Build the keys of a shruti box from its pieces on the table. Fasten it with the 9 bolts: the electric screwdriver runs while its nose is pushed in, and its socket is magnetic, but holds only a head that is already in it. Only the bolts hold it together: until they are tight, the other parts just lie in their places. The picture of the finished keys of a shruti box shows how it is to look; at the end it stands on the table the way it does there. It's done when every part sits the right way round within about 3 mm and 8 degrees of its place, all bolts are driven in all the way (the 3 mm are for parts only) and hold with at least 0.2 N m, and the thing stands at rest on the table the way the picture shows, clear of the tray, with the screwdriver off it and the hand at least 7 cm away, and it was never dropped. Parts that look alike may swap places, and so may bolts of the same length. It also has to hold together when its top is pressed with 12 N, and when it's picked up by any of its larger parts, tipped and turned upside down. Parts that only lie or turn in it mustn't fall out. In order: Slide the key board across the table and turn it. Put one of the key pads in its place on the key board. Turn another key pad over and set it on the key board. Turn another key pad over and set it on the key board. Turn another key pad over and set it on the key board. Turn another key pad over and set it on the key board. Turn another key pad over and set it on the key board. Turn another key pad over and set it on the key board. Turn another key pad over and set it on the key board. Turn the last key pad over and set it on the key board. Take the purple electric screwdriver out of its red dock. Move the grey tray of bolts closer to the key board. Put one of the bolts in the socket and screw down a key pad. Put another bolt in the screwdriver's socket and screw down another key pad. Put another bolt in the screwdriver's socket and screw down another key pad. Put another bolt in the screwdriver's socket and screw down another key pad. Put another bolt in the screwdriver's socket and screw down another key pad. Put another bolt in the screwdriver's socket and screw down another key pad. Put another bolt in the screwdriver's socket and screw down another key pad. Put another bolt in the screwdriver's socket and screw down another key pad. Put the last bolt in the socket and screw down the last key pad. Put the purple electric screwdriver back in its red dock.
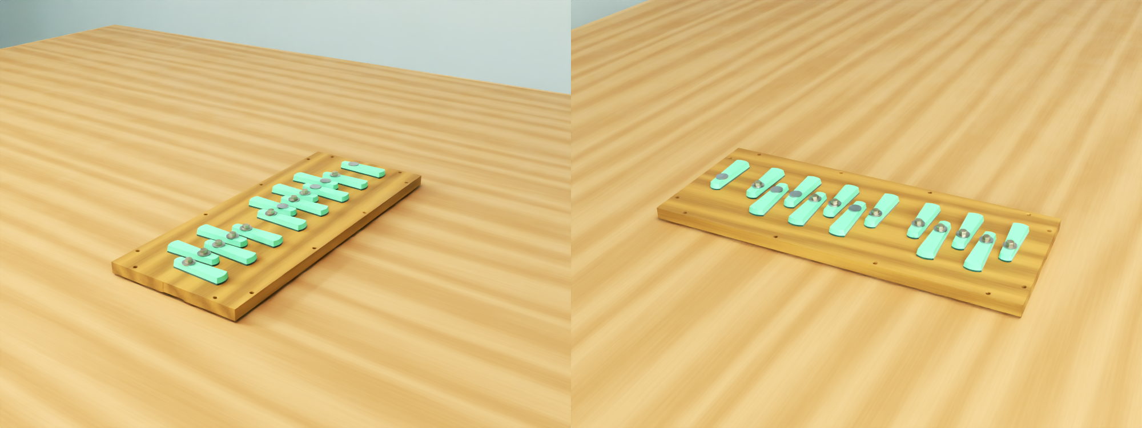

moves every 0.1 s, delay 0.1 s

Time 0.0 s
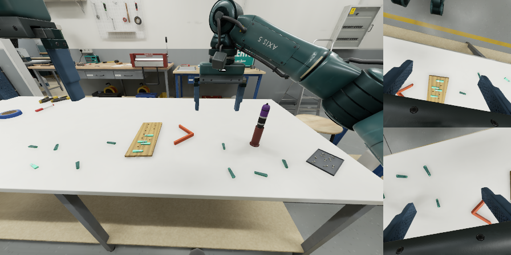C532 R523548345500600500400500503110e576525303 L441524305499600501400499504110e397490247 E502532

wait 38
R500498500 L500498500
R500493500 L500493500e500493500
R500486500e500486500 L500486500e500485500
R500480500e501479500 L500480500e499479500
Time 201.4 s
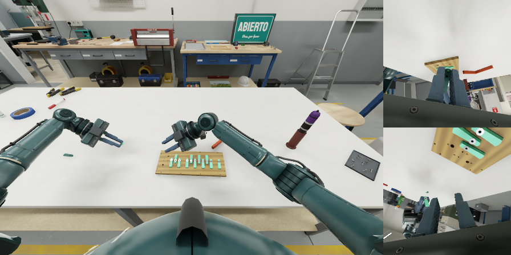C542 R475612339417556499532546417026e575598289 L428617347580560499524469592010e389582272 E500542

R499482505481509522500 L538484497488494478500
R498483505481507522500 L538485496487495478500e509515497
R499483505480506522500 L537486496487495479500
R499482505480505522500 L536486496487497479500
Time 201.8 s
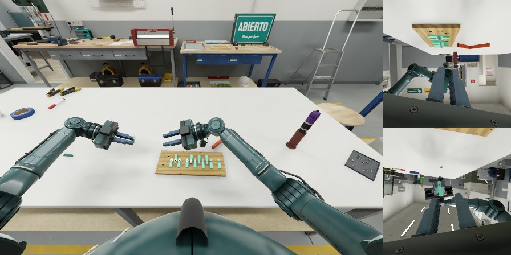C542 R475603342402521499505521402026e572605282 L448610345597526499505484599010e393589271 E500542

R496485504482503519500 L535487497488498480500
R490489503487501514500 L533490498490499484500
R487493502492500509500 L527493498493499489500
R488496502 L518497499
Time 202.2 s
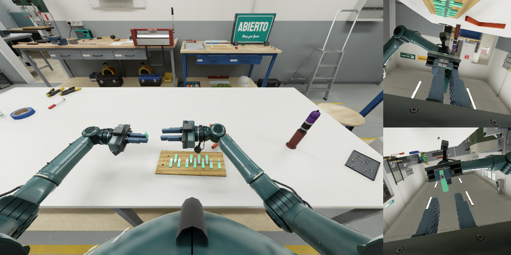C542 R472597343400499500500502400026e564608279 L461605344600503499501498600010e400596270 E500542

R491499501499500501500 L511499499499500499500
R495500500
Re503498501
hold
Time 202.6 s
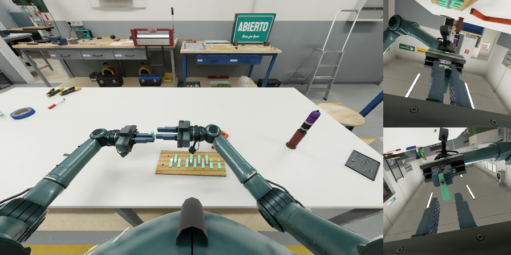C542 R469597343400497500500500400026e563607280 L465605344600501500500500600010e401597270 E500542

hold
hold
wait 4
R497501500
R492502501
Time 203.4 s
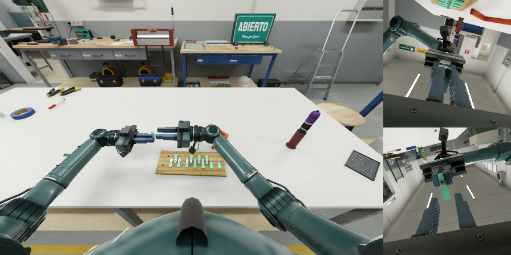C542 R469597343400497500500500400026e563607280 L465605344600501499501500600010e401597270 E500542

R489501501
R490501501499500500500
R494501501
R497500500
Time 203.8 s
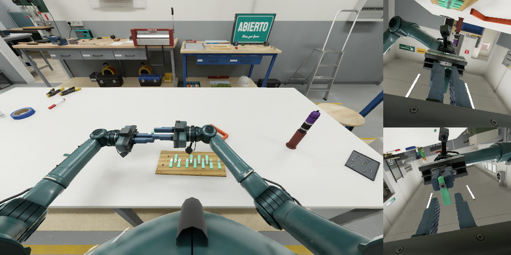C542 R465598344400497500500499400026e560606281 L465605344600501500501500600010e401597270 E500542

hold
R500500500500500500473
hold
hold
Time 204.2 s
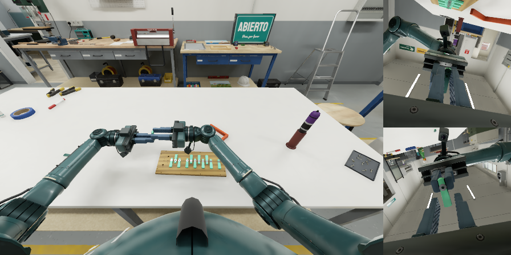C542 R464598344400497500500499400017e560606281 L465605344600501500500500600010e401597270 E500542

hold
hold
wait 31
L500500500500500500514
hold
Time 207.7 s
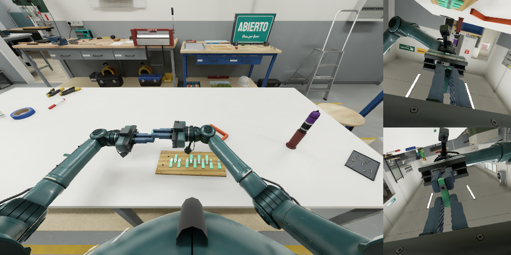C542 R464598344400497500500499400012e560606281 L465605344600501500500500600011e401597270 E500542

hold
hold
R501500500 L499500500
R505500500 L494500500
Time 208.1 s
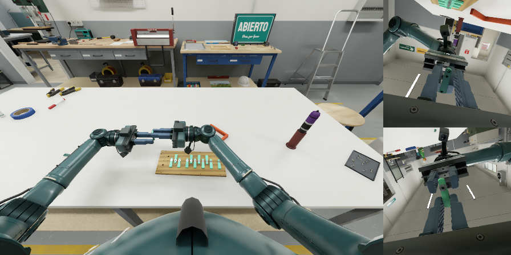C542 R464598344400497500500499400012e560606281 L465605344600501499501500600024e401597270 E500542

R511501500 L487500500
R516503499498500498500 L479501501500500502500
R516505499494500494500 L471503501501500506508e487488501
R511509500488500489500 L465506500501500511500
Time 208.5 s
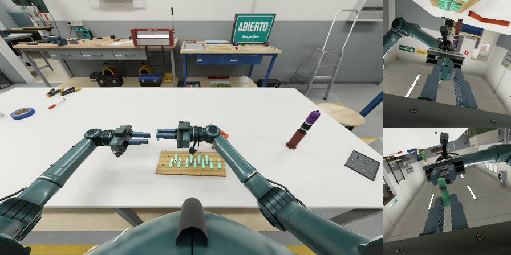C542 R470599343400502500500495400012e565607280 L456606344600505500500499600026e398594270 E500542

R505511501484501484500 L463509499501500515500
R501513502481503481500 L461511500502501517500
R500515501480505479500 L459512502502501519500
R500515501480506479500 L458512502502500519500
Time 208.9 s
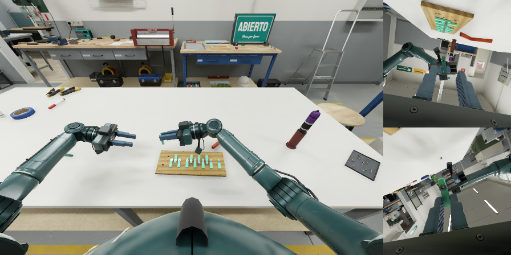C542 R472606344406533500488466407012e572600287 L436611344594533500502497600032e391586270 E500542

R501515501480508479500 L457512502502501519500e488479503
R501515501481510479500 L457511502502501520500
R502514501482511479500 L457510502502501520500
R501513501483512479500 L457510501502501519500
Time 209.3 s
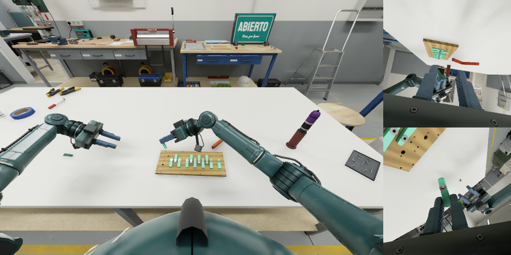C542 R472611344418558501465451420012e572592294 L419615345583557500504495600032e386578271 E500542

R501514501484514479500 L457511501501501519500
R502514501485515480500 L457511501501501520500
R503513501486516480500 L457511502502502520500
R503513501488517479500 L457511502501502519500
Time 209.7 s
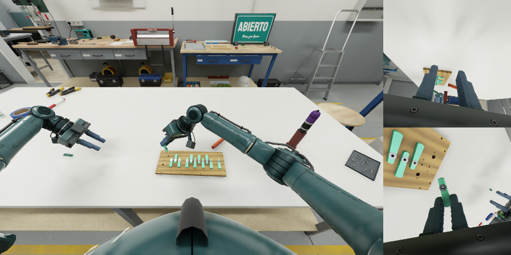C542 R473618345444583501429453447012e565584300 L397620346560580500509494599032e385572273 E500542

R503513501489518479500e476480510 L457510502501502519500
R503512501490519479500 L457509502501502520500
R503512501492520479500 L456509502501502520500
R502512500494520479500 L456509502501502519500
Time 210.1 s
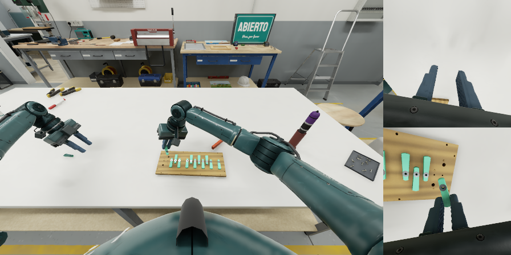C542 R474624346470595500408471474012e553577304 L380624346537593499513496599032e385568276 E500542

R503511501496520480500 L456508502501502519500
R503512501498518482500 L456509501501502520500
R503515501499514486500 L459510500501502518500
R501519500499509491500 L467512501501501515500
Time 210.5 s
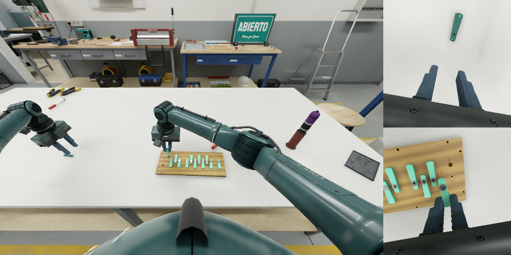C542 R476629346497600501400497501012e539573303 L361628346510600499516499599032e386566279 E500542

R500519500500504496500 L478513502501501511500
R500515500500501499500 L489512502
R500510500 L496509501500500502500
R500505500 L499505501
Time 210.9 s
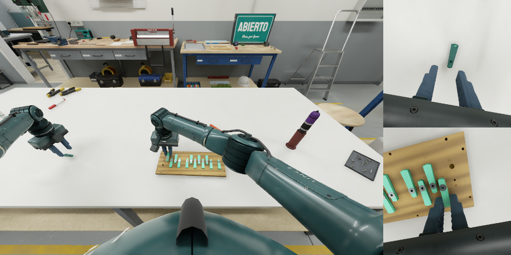C542 R476636346500600500400500504012e535574301 L355633347500600500517500598032e388567281 E500542

L500502500
hold
hold
hold
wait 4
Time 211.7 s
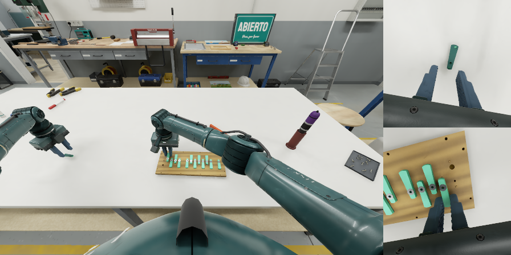C542 R476636346500600500400500504012e535574301 L355633347499600500517500598032e388567281 E500542

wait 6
R499501500
R499503500
R499504500500501500500
R499504499
R500504499
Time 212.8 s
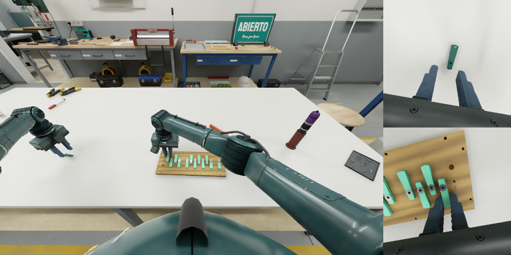C542 R475638346500600500400500505012e534574300 L355633347499600500517500598032e388567281 E500542

R500504499
R500503500
R500502500
hold
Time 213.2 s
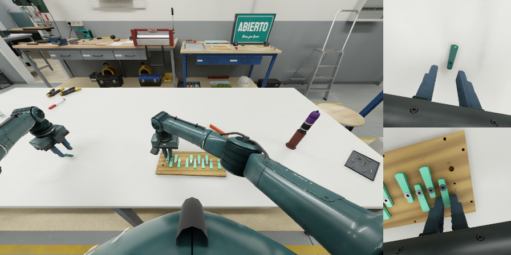C542 R475639346500600500400500505012e534575300 L355633347499600500517500598032e388567281 E500542

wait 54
L500501500
L500503501500500501500
L500507502500499502500
L500512503500499503500
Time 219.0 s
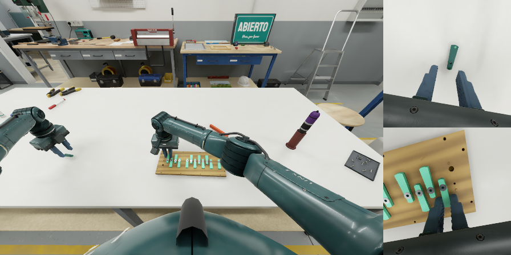C542 R475639346500600500400500505012e534575300 L355634347498600500517500599032e389567281 E500542

L499515503501499503500
L500515502
L500512501500500501500
L500508501500500501500
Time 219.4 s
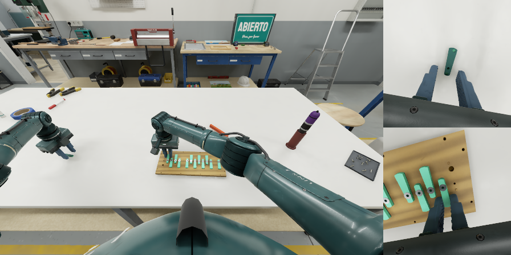C542 R475639346500600500400500505012e534575300 L355640348495600501516500599032e391570283 E500542

L500504502
L499502500
hold
hold
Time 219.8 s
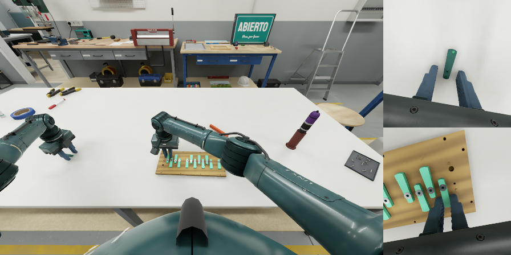C542 R475639346500600500400500505012e534575300 L354642348495600501516500599032e392570284 E500542

L500500500500500500468
hold
hold
hold
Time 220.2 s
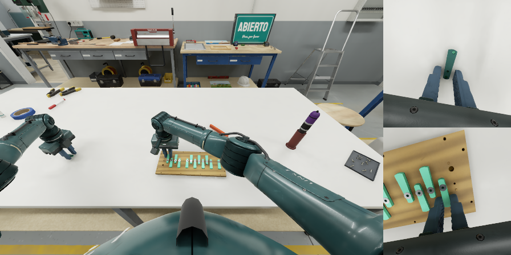C542 R475639346500600500400500505012e534575300 L354642348495600501516500599011e392570283 E500542

hold
hold
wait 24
R500501500500500500514
R500501500500500500507
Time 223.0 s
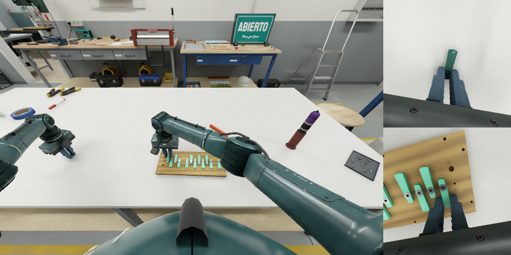C542 R475639346500600500400500505016e534575300 L354642348495600501516500599010e392570283 E500542

hold
hold
R500497500 L500498500
R500493500 L500494500
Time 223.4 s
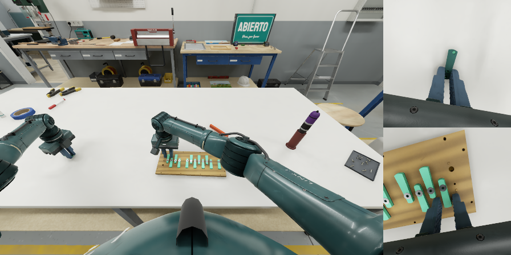C542 R475639346500600500400500505019e534575300 L354641348495600501516500599010e392570283 E500542

R499487500500499500500 L501487499
R499480499500498501500 L503481499500498499500
R500478496500493504508 L509480497500494496500e488491490
R501482493500486508500e527501509 L519482494500489491500
